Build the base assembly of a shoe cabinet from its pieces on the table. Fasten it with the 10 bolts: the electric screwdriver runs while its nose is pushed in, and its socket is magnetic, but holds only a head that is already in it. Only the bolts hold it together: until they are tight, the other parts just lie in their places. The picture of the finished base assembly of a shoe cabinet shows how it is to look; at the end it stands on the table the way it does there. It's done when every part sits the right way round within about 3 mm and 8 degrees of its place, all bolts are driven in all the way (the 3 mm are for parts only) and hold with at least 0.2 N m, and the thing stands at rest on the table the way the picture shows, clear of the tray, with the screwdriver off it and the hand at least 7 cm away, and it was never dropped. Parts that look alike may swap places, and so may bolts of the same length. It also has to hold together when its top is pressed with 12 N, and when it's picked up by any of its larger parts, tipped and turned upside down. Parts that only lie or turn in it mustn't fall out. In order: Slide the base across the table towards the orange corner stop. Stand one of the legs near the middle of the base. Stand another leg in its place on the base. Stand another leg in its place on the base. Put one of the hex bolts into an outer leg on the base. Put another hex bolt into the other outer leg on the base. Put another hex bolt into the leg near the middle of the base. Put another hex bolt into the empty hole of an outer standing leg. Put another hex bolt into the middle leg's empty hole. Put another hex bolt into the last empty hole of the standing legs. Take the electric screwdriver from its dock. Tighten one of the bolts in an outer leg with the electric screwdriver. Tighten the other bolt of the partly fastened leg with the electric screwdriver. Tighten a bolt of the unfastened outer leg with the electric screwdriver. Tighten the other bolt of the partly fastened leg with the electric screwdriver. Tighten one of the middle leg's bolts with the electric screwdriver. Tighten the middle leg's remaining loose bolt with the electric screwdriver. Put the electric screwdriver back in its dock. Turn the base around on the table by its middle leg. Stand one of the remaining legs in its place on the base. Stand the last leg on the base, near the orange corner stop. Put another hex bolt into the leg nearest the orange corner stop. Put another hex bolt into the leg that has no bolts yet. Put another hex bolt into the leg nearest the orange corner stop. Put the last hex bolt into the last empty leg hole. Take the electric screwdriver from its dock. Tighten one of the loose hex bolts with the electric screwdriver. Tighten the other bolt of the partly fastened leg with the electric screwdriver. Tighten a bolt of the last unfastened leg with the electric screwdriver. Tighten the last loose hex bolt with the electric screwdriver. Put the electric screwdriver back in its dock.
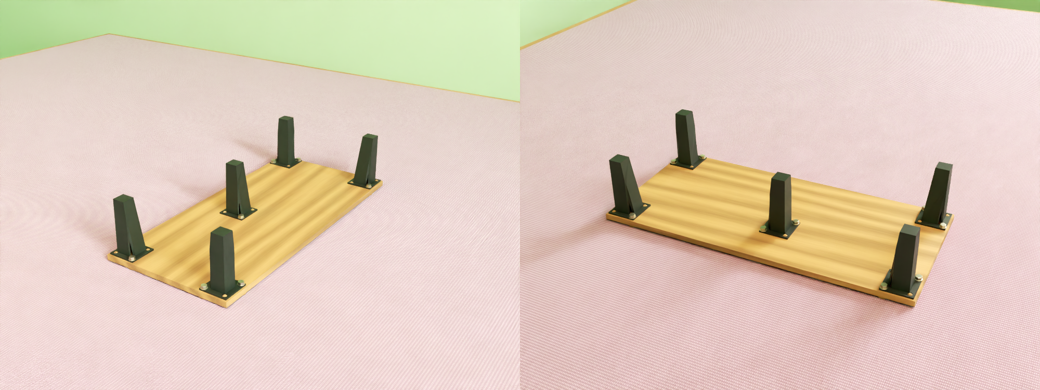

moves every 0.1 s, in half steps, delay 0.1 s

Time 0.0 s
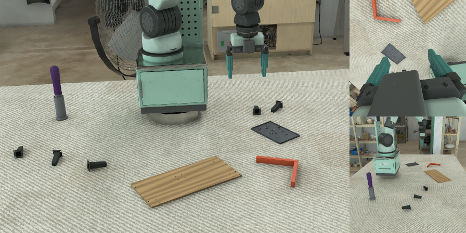C524 R546638625500600500400500498094e505529675

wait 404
R498502498
R496506491500498500500
R489516482500496500500
R477536461500492500500
R464556442500486500500
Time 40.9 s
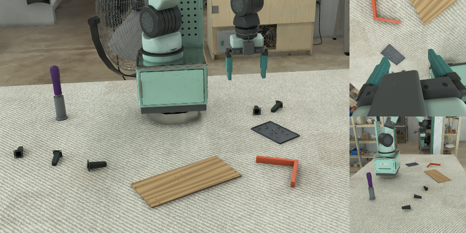C524 R545639623501600500400501497094e505529673

R455570426500484500500
R454574422500484500500
R454574420500484500500
R454574420498482500500
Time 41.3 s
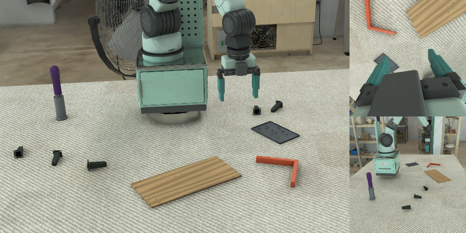C524 R537652610500600501401501487094e506537660

R456570422498482500500
R454572422500482500500
R451572424500484500500
R451570424498484500500
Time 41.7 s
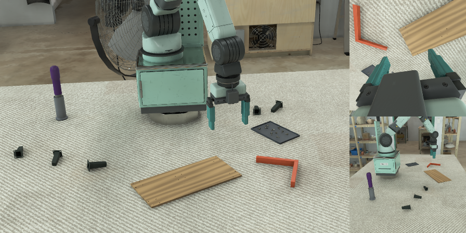C524 R527667594501600501403501475094e503549644

R451570424498484500500
R452572420498482500500
R452572418498482500500
R454570420498484500500
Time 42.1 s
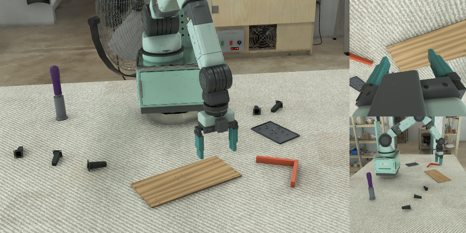C524 R517682578501600501407501463094e498564630

R457568435500486500500
R465566451500488500500
R478562476
R489554492
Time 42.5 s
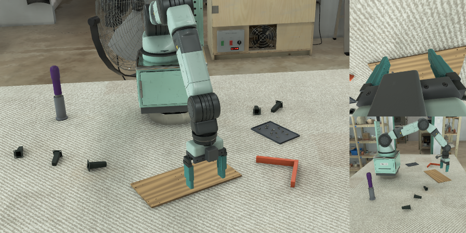C524 R508696564501600501411501454094e492581621

R496538501
R497520504
R499510504
hold
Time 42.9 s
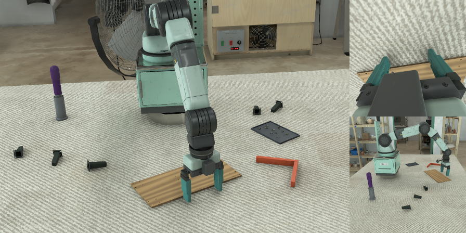C524 R507704564501600501412501453094e491588619

R500500500500498500500
hold
hold
hold
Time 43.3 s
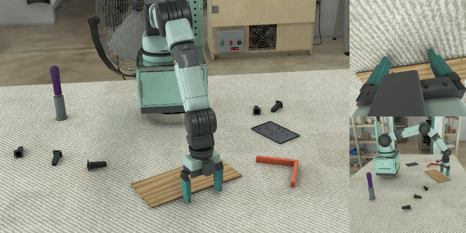C524 R507705564501600501412501452094e491588619

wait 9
R498500502
R495502507
R494502511
R493502513
R495500513500498500500
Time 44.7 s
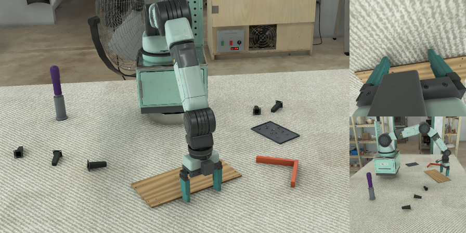C524 R506705565501600500412501452094e491587619

R497500516500494500500
R498500524500490500500
R496500534500488500500
R494502544500484500500
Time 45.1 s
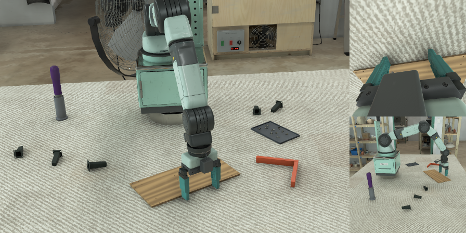C524 R505705568501600500414501449094e490584620

R493502548500480500500
R490502551502478500500
R486502550502480502500
R484502550502480502500
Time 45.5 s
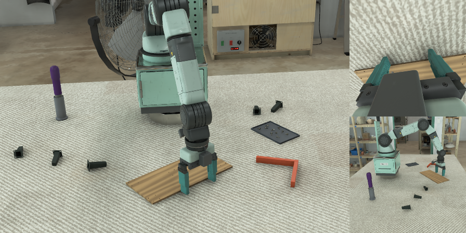C524 R504705577501600500421501438094e489579621

R484502550500478500500
R483500548500478500500
R481500547500478500500
R477500545500482500500
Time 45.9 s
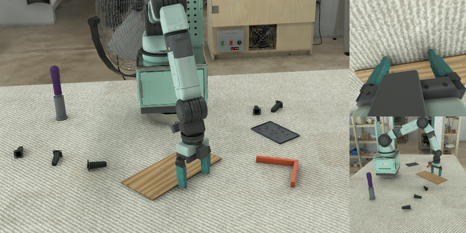C524 R501705587500600500431500427094e488574623

R476500540500486500500
R477500534502488500500
R483500525502492500500
R486500518
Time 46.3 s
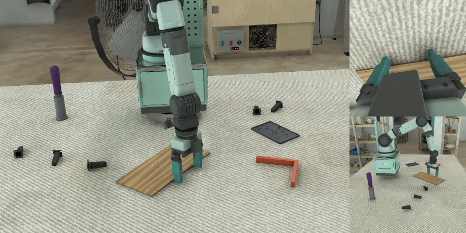C524 R496705595500600500440500420094e485571624

R492500509500498500500
hold
hold
hold
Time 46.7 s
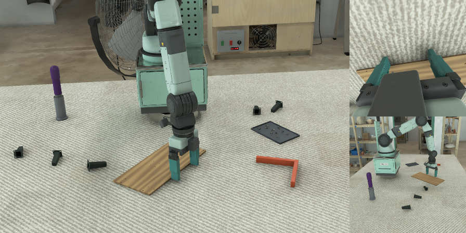C524 R495705598501600500442500419094e484570625

hold
hold
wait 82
R502490498
R506480499
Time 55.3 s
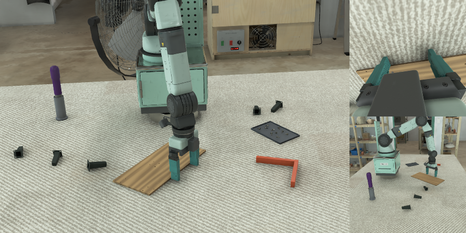C524 R495705598500600500442500419094e484570625

R509464496500504500500
R507454495500508500500
R498462498500518500500
R489482506500528500500
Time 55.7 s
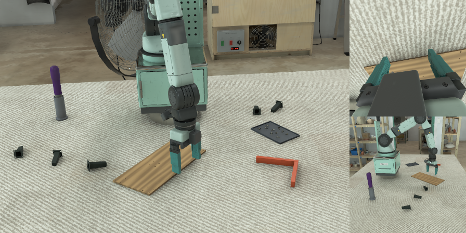C524 R496697597500600500439500421094e484565627

R482498511500536500500
R479500512500540500500
R480500510500540500500
R480500510500540500500
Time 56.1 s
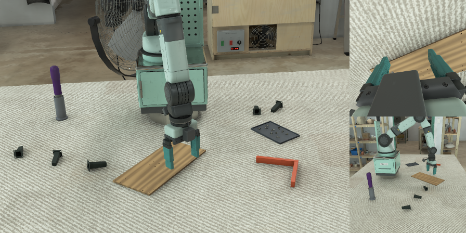C524 R493696599500600500421500439094e484562629

R481500513500540500500
R482500511500540500500
R481500513500540500500
R479500512500540500500
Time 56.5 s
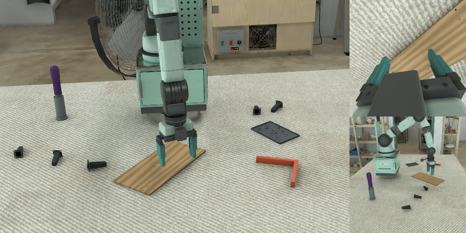C524 R489696601500600500407500464094e484561630

R481500513500540500500
R481500513500540500500
R481500513500540500500
R482500511500540500500
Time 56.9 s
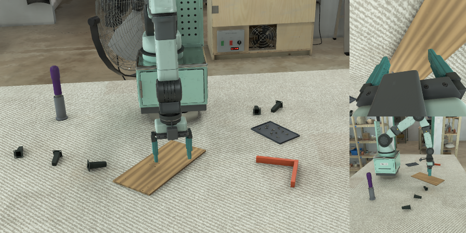C524 R485696604500600500400500492094e483560630

R480502510500540500500
R480502510500540500500
R480500510500540500500
R482498511500540500500
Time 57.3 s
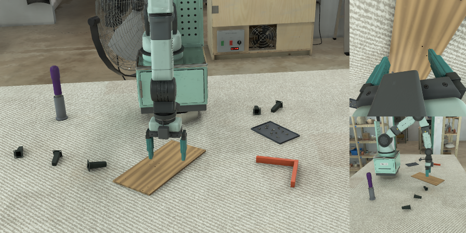C524 R481697606500600500402500521094e482560630

R482498511500540500500
R481500513500540500500
R481500513500540500500
R483500513500540500500
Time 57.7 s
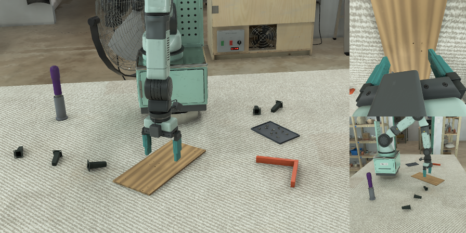C524 R477697608500600500412500548094e480559631

R483498513500540500500
R481498513500540500500
R481500513500540500500
R481502513500540500500
